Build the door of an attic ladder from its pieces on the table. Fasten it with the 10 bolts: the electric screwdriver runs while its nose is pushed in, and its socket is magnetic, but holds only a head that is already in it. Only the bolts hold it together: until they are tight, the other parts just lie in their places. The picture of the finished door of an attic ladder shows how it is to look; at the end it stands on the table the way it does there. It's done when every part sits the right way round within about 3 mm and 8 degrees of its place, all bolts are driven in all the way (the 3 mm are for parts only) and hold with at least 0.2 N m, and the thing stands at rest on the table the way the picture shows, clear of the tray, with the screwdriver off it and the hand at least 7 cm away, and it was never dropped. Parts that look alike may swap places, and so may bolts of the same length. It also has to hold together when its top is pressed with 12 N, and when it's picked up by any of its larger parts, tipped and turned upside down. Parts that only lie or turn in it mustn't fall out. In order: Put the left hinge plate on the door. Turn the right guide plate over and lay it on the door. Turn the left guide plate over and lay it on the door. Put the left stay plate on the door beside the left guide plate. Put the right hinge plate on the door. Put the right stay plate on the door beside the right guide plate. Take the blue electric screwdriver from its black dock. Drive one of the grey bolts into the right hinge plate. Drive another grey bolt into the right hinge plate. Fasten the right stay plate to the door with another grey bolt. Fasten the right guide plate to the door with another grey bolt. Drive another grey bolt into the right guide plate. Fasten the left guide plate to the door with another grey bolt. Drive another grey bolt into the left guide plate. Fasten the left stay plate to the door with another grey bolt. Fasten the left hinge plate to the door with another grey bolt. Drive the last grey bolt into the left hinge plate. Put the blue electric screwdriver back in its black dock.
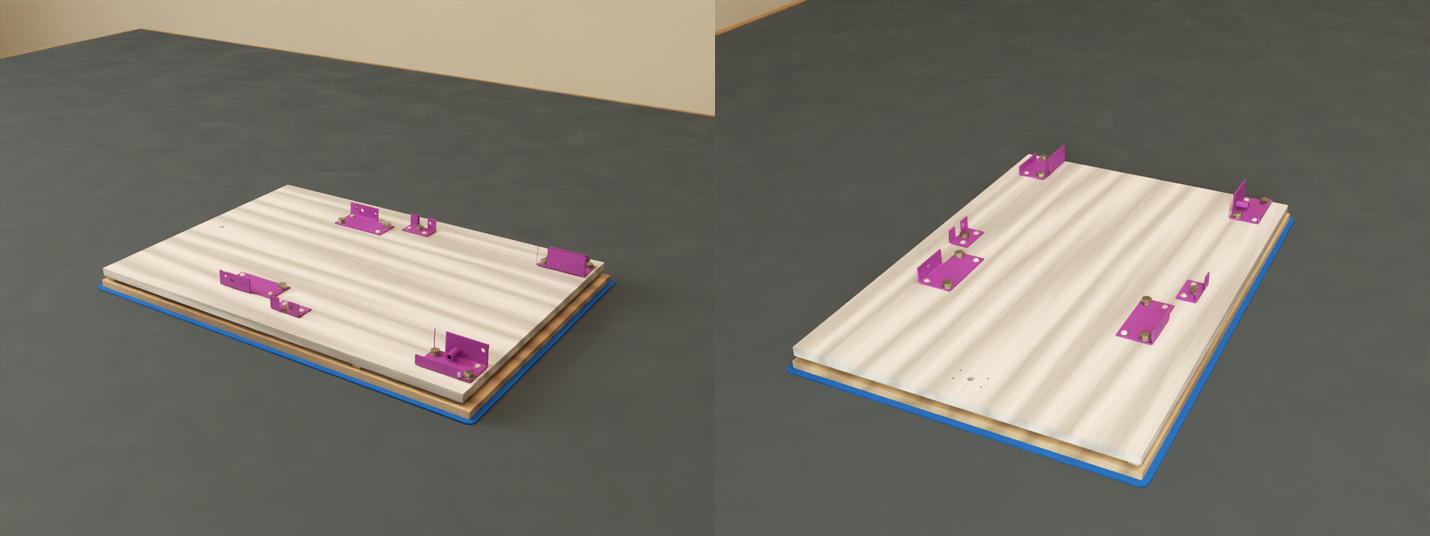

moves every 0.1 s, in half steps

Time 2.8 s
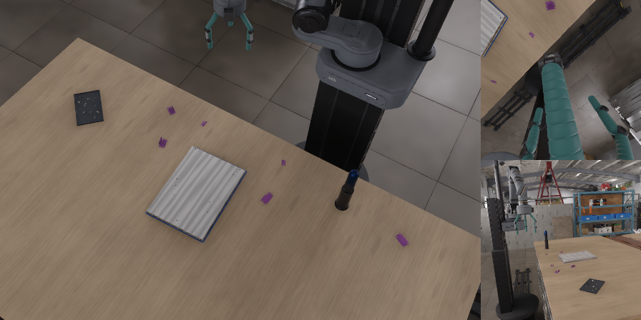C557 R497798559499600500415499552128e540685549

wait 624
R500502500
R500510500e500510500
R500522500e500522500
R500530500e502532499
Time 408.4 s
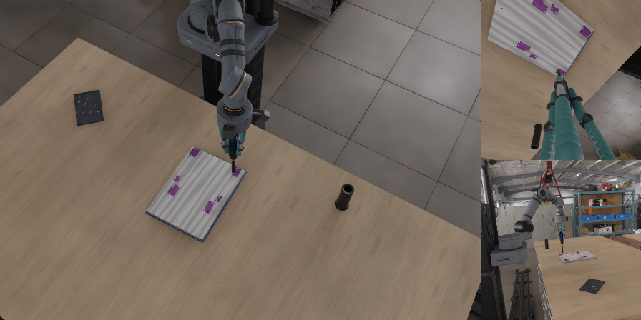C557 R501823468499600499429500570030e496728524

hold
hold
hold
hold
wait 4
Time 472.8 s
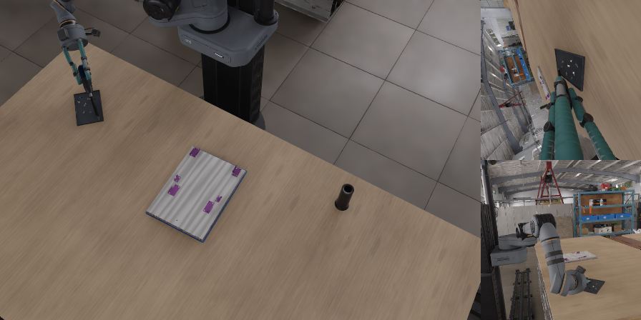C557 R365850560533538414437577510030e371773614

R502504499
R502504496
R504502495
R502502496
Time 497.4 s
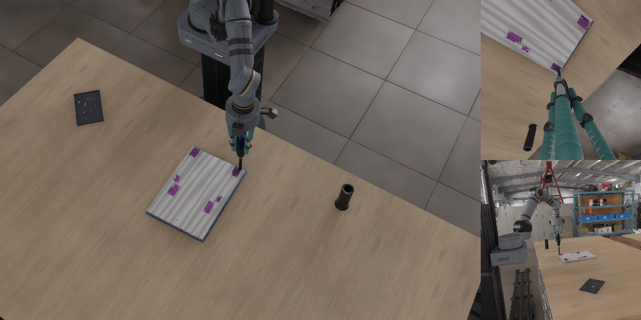C557 R507827473499600498428500569030e500727527

R500472500
R500456500
R498456501
R498468501
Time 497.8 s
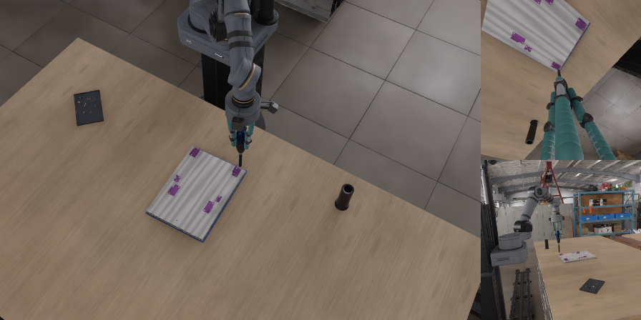C557 R506820473499600498428500569030e499725529

R500484500
hold
hold
hold
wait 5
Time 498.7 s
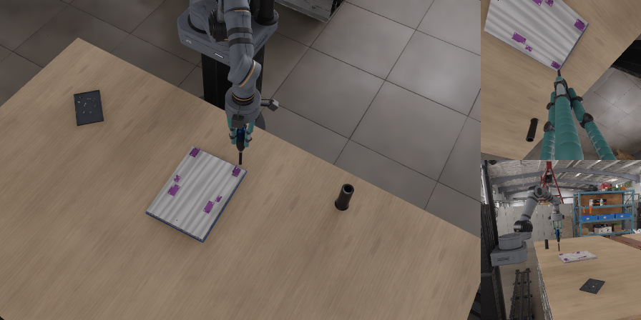C557 R506818473499600499428500569030e499725530

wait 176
R496498501
R485498506
R470498513502502499500
R450494523
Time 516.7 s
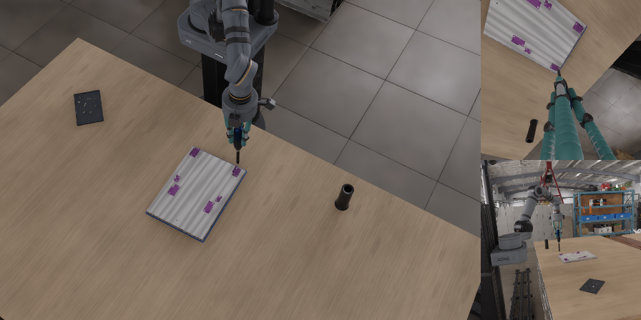C557 R503818475499600499428500570030e497724531

R430490530502502499500e473484528
R416488535
R412490539501502502500
R407490539501504502500
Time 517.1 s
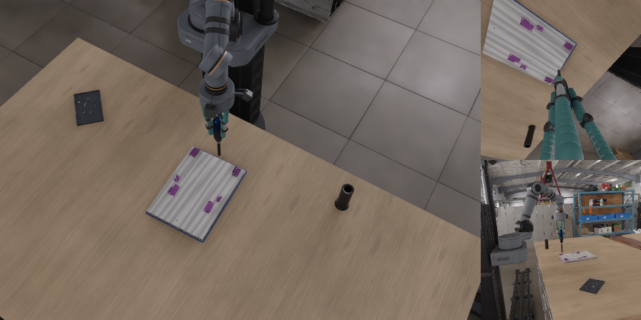C557 R486816482500600499429501571030e490720538

R408490541
R407488542503502500500
R407486542503502500500
R405486541503504500500
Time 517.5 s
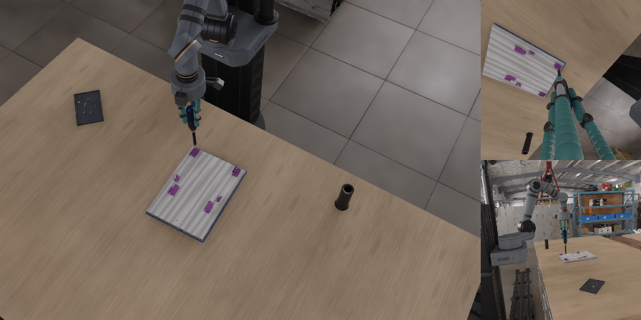C557 R465814491500600499431500572030e480718544

R405488541
R407488542
R407490542500502500500
R407494539500504500500
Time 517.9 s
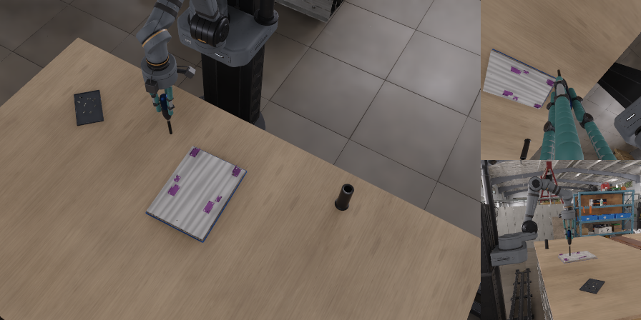C557 R444811500500600500432500573030e471717549

R408500541
R408506541501504502500
R409510543
R409512543
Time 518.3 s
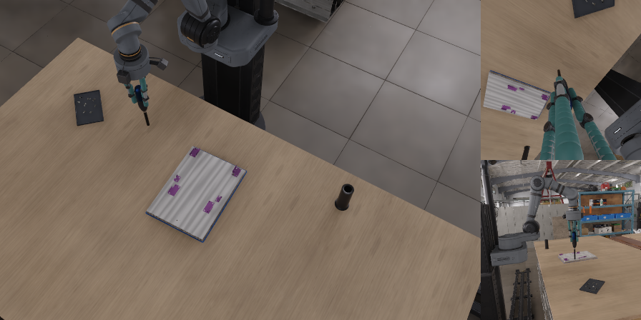C557 R424813509500600500434500575030e461717550

R408514541501502502500
R409516538500504500500
R409516538498504501500
R408514541
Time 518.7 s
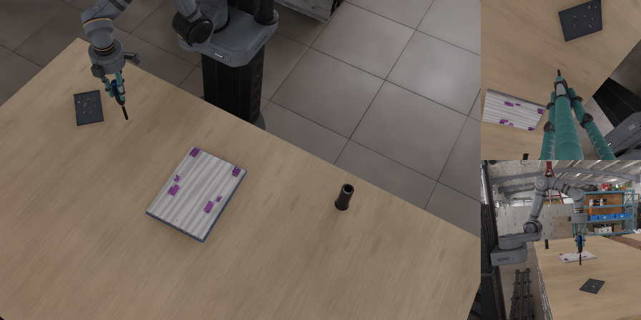C557 R404817518500600500435500576030e447719550

R409514543500502503500
R409516543500502503500
R410516540500502503500
R413514540500502503500
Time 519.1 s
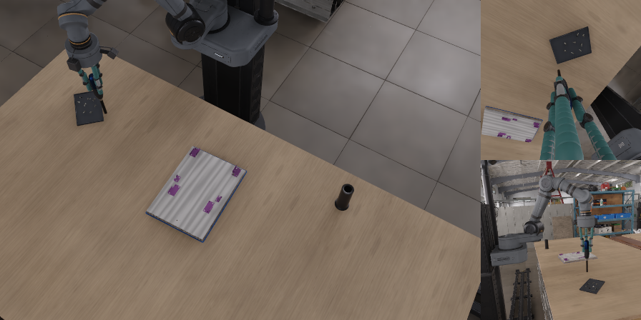C557 R384820527500600500437500577030e432722552

R420516537498502501500
R436518528498502501500
R454516519
R477512510
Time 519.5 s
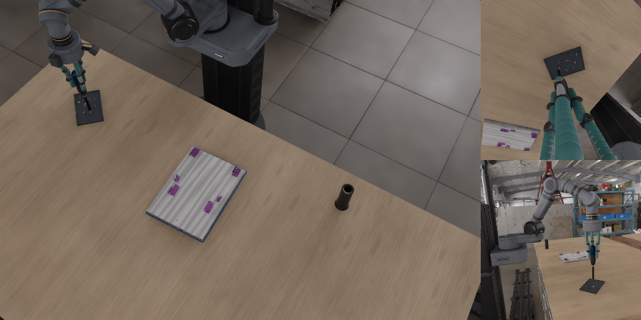C557 R369824534500600499438500578030e419726555

R492508503
hold
R500500500
hold
R500498500
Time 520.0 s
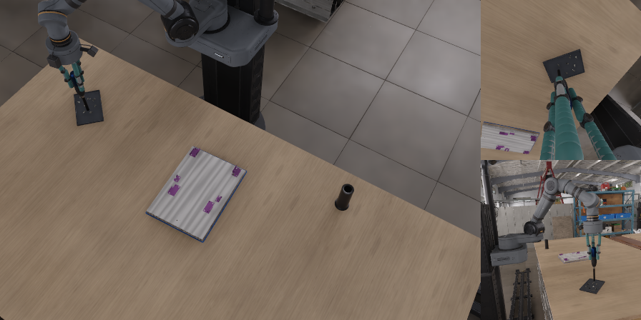C557 R368826534499600499437500578030e418727555

hold
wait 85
R500498500500502500500
R503502500
R506506501
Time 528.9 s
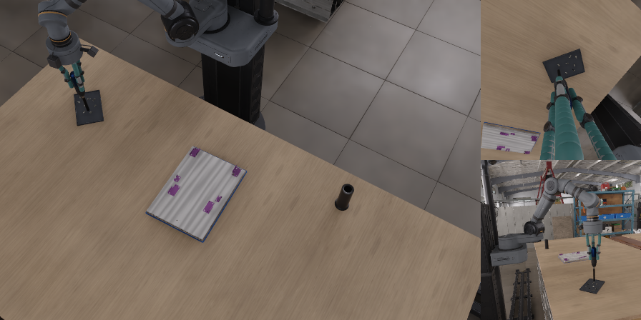C557 R368826534499600499438500579030e418727554

R507508500
R507508500
R504508499
R502508499
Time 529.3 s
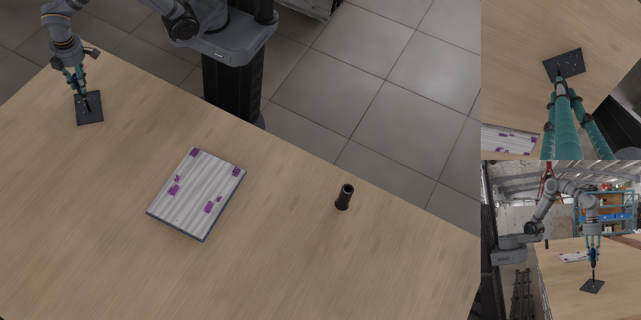C557 R369828534499600499438500579030e419727554

R502508499500504500500
R502504499500514500500
R502502496500538500500
R502502493500560500500
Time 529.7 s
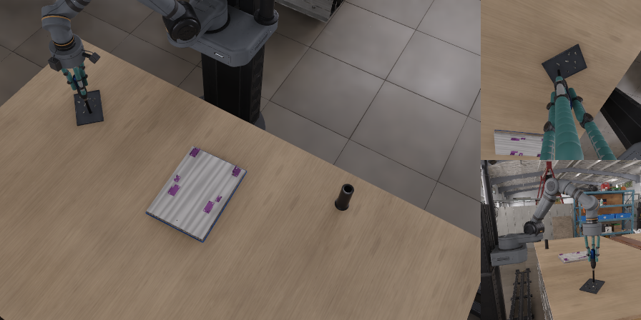C557 R370829533499600500455500590030e419727553

R503502490500572500500
R504502489500580500500
R504502489500582500500
R504502489500582500500
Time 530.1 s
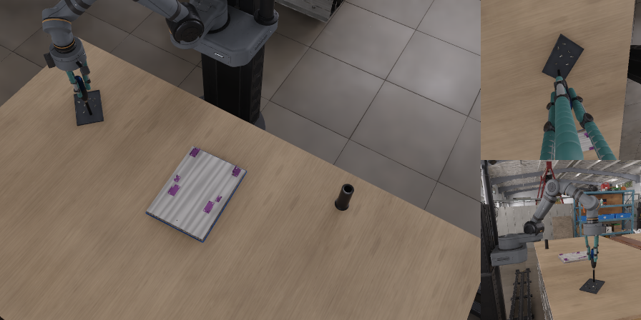C557 R371829531499600501514500599030e420729551

R502502489500582500500
R502502489500582500500
R502502489498582501500
R503502490498584501500
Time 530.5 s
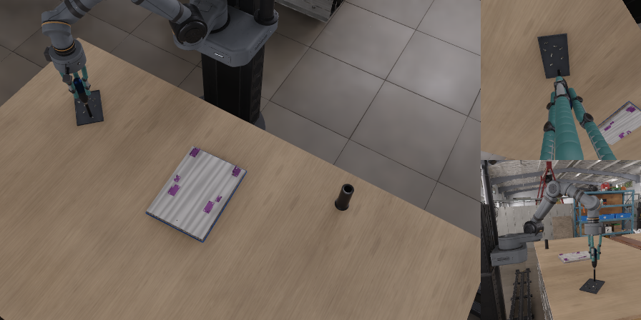C557 R371829529499600501570500571030e421730549

R504502489500584500500e508514487
R504502489500582500500
R503502488500580500500
R502502489500574500500
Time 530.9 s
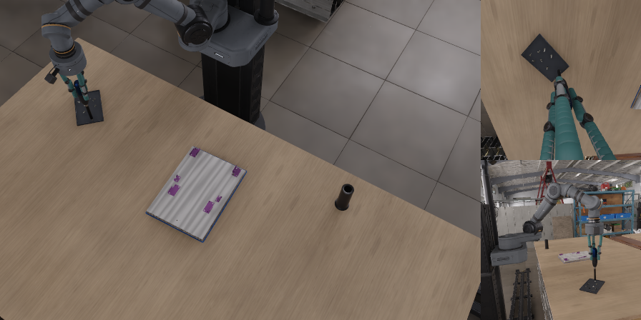C557 R372829527500600501598500517030e422733546

R500500493500552500500
R500496497500530500500
R503490500500514500500
R504486505
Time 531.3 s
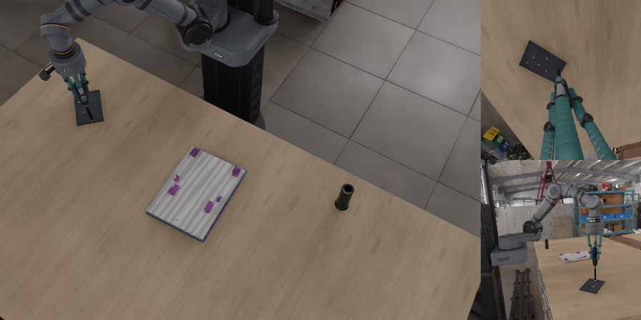C557 R372828526501600501600499497030e423733546

R506488508
R506490508
hold
hold
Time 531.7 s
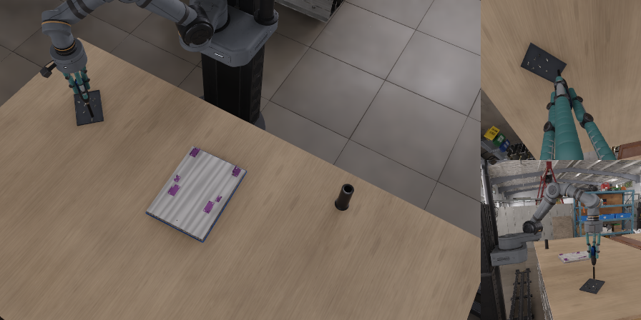C557 R373827528501600501600499497030e424732547

hold
hold
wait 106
R496498508493500498500
R490500520484500492500
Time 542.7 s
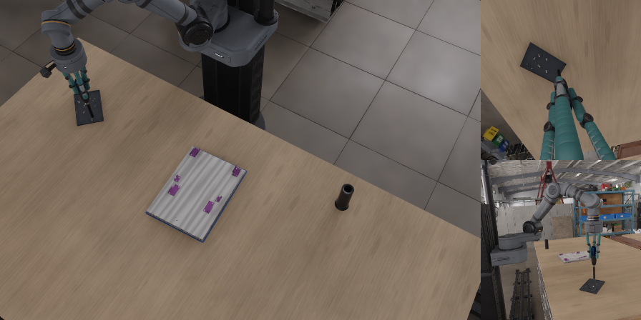C557 R373827528501600500600499497030e424732547

R482502536474502485500
R475506546466504481500
R474510552460504480500
R477514552457504482500
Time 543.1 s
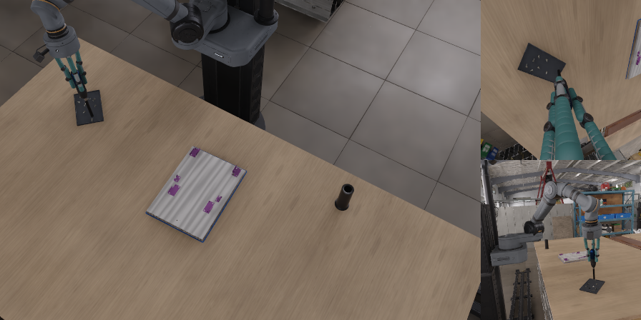C557 R368828537514596476599485497030e412733561

R481520554455504483500
R484526552454504485500
R485530551455506486500
R489532548454508489500
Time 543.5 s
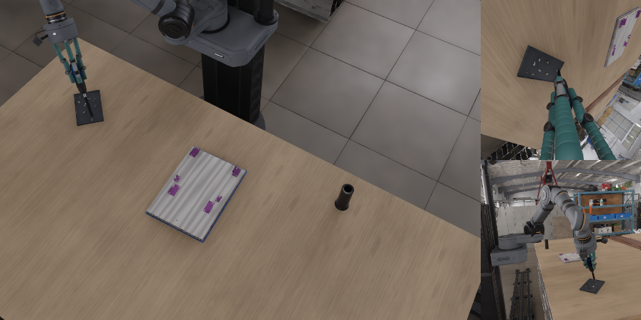C557 R364834548523580445596473501030e396742581

R493536545457508492500
R498540541458508494500
R502542536458510494500
R506542531462510496500
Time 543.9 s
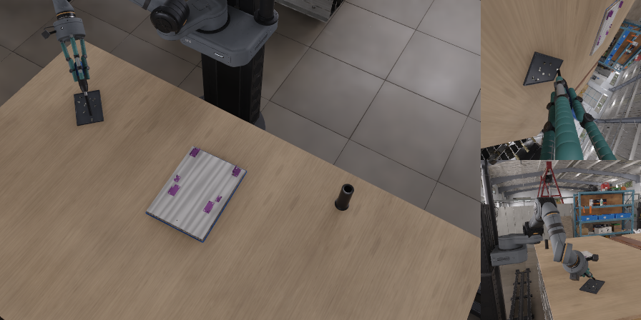C557 R364843557523556420595469505030e385758601

R505538524469508498500
R505530514479506498500
R505518506489504498500
R504508502
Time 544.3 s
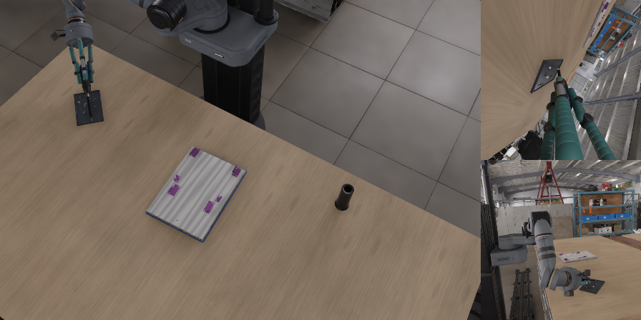C557 R365850561519541411595468506030e381771612

R501502502500500500500
hold
hold
hold
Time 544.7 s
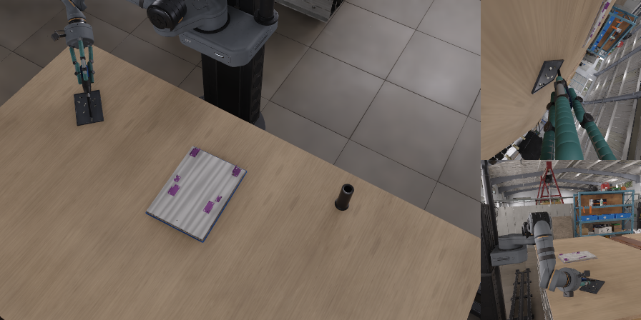C557 R365850561519541411595468506030e381771612

hold
hold
R500498500497500500500
hold
hold
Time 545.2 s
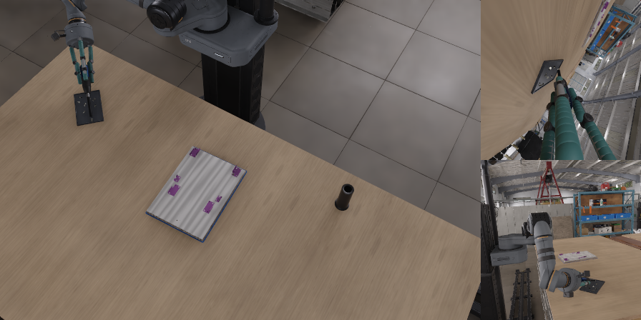C557 R365850561519540410595468506030e380772612

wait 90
R502500499
hold
R500502497500500500500
R500504497
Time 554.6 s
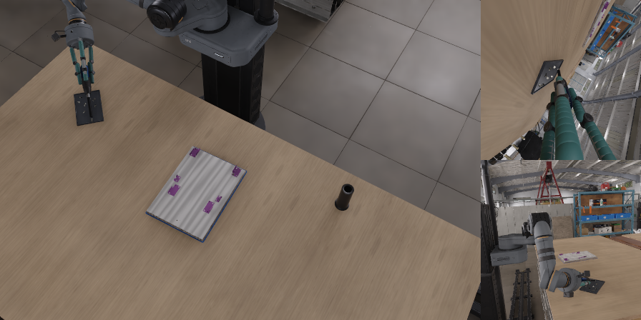C557 R365850560519540410595468506030e380772612

R500506497
R500504497
R501502494
R501500494
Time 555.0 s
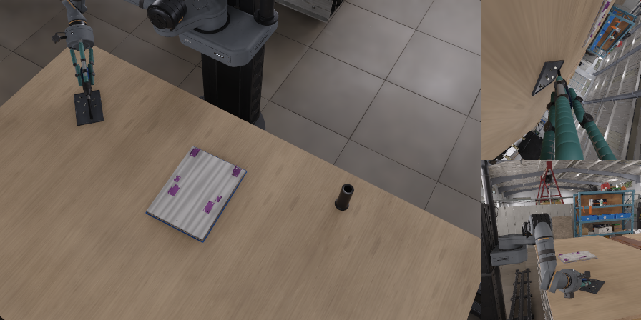C557 R365851560519540410595468507030e380773612

R501500494502500499500
R501500494503502498500
R501500494502502496500
R502500496502502493500
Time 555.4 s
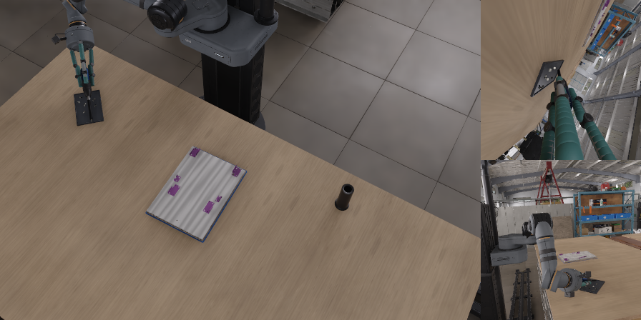C557 R365851558519540410594466505030e380772611

R502500496504504489500
R502500496503506488500
R502500496503504488500
R500500497503504490500
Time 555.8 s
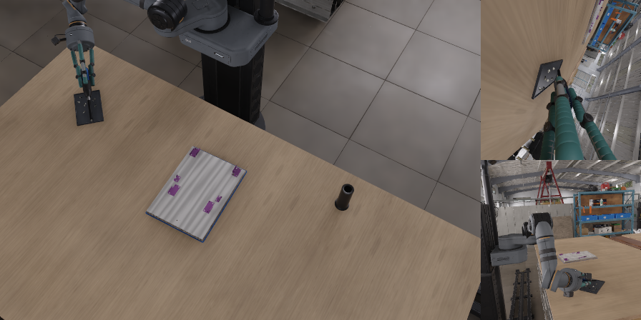C557 R365851558519540410591458501030e380772611

R502500496502502493500
hold
R502500496500500497500
hold
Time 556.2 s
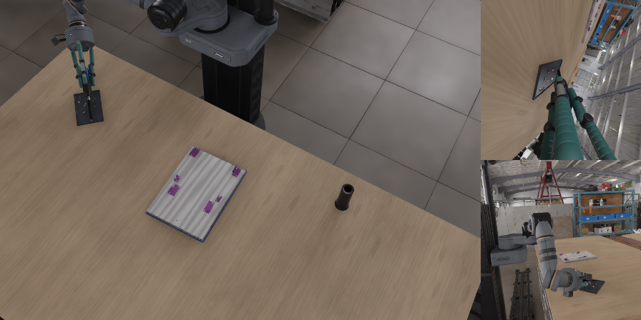C557 R365851558519540411590455499030e380772610

hold
hold
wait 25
R500496497
R502488496
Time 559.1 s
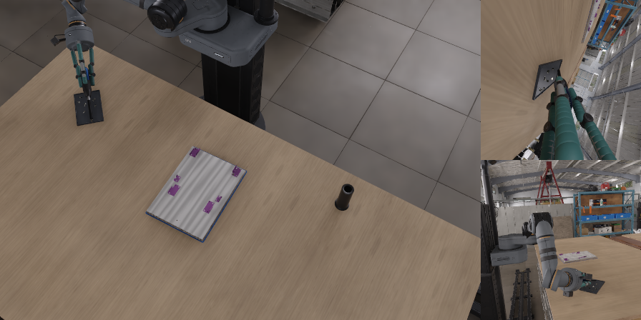C557 R365851558520541411589455499030e380772610

R505480494500498500500
R512472486501494502500
R519466476507490502500
R530460460511486502500
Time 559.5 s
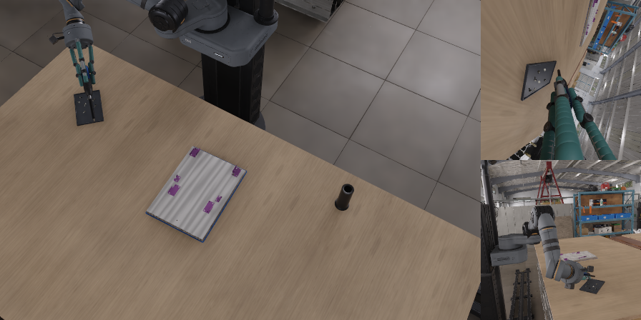C557 R368844554523545414590456502030e382765606

R543458441515478504500
R552458429518474504500
R556458421518472504500
R559458419518472504500
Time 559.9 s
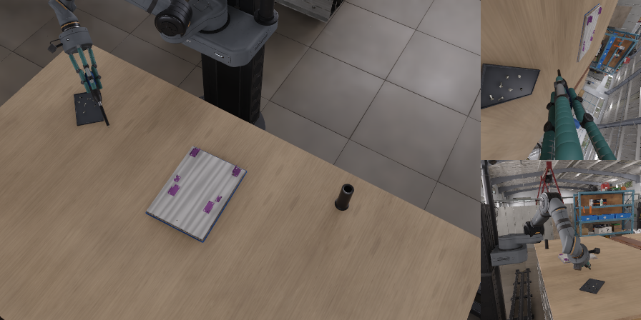C557 R380835538537558427590459513030e390750587

R560460420519472506500
R561462422519474508500
R564464422519476508500
R564466425518476511500e576462418
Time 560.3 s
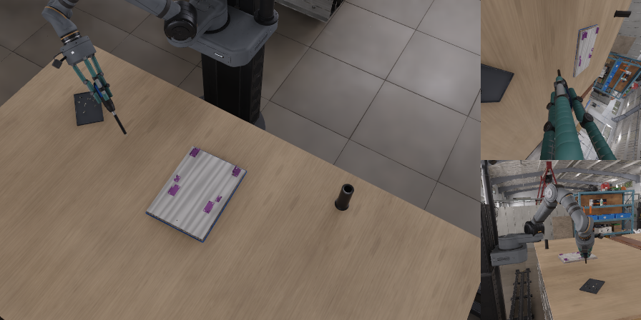C557 R394827521545571445589462524030e403738566

R564468425517476512500
R567470425517478512500
R567474425517478512500
R569476426518478514500
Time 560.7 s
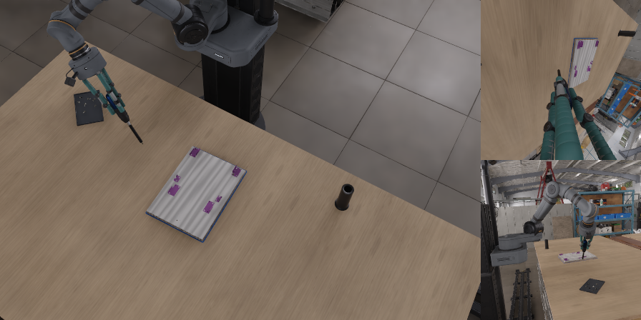C557 R408822504545582464588467535030e421731550

R572480426516480515500
R576484428512482516500
R577486430509482516500
R576488431510482517500
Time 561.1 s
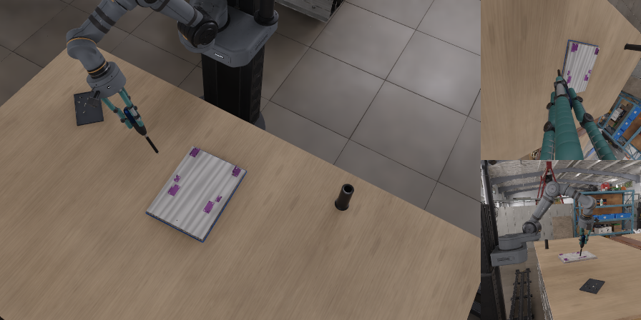C557 R425818488538590480586474544030e437728538

R576490431510484517500
R579492431510484517500
R580494433510484517500
R581496435508484517500
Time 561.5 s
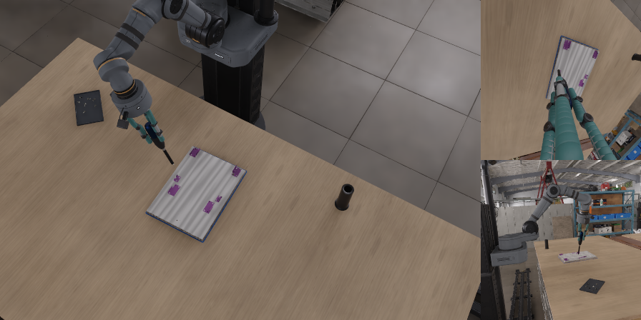C557 R440817475528596491583480552030e452729528

R583498438505486516500
R586502441502486516500
R588504444501486514500
R591506447501486514500
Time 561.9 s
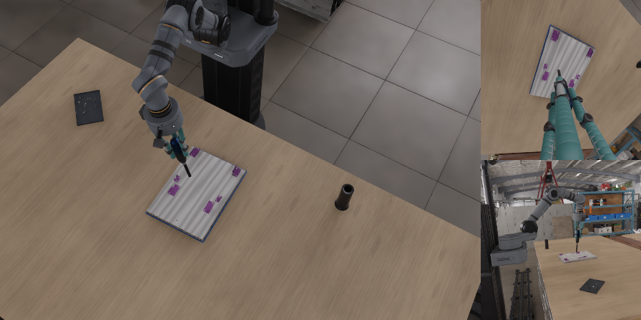C557 R461818460515599498578489561030e466733518

R591508447501486514500
R589508449501488514500
R587510450501488514500
R579512456500488513500
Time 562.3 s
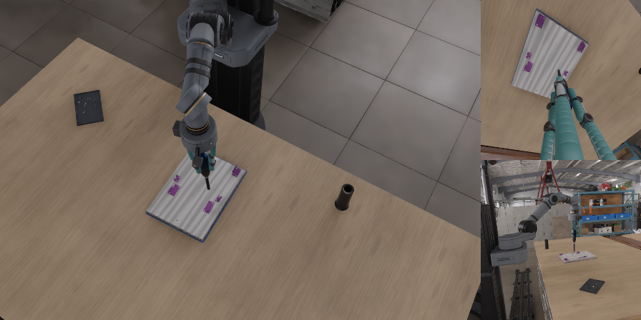C557 R479820450505600500574496567030e480740509

R564514465500490510500
R544514475499494506500
R522514486
R508508494
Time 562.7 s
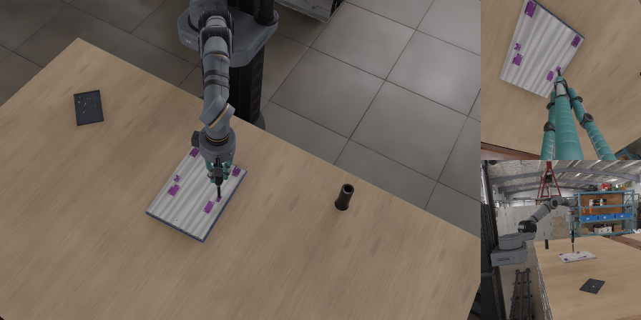C557 R489824445499600501570500571030e488747503

R500502500500500500500
hold
hold
hold
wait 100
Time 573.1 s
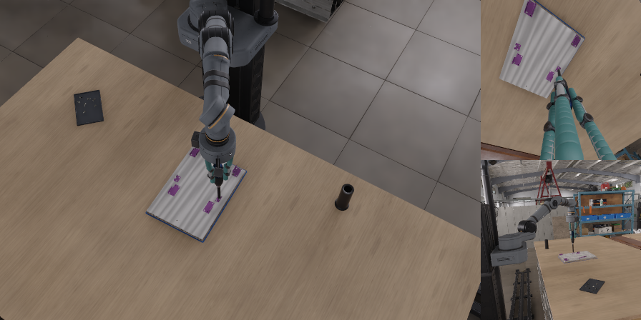C557 R489824445499600501570500571030e488748503

R500500500501498502500
hold
R500504500500500500500
R500506500
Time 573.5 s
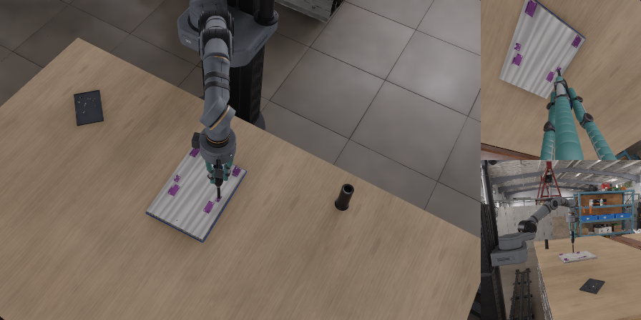C557 R489825445499600501570500571030e488748503

R500506500
R500504500
R500502500
hold
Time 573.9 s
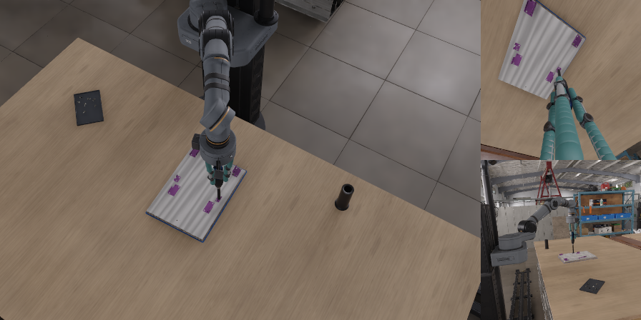C557 R489826444499600501570500571030e488749502

hold
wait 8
R500500500
R500502500
R500506500
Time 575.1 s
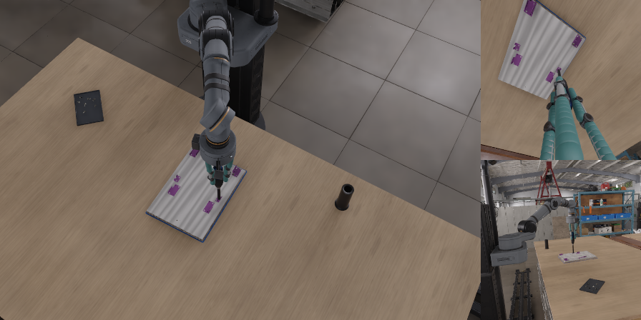C557 R489826444499600501570500571030e488749502

R500508500
R500510500
R499510498
hold
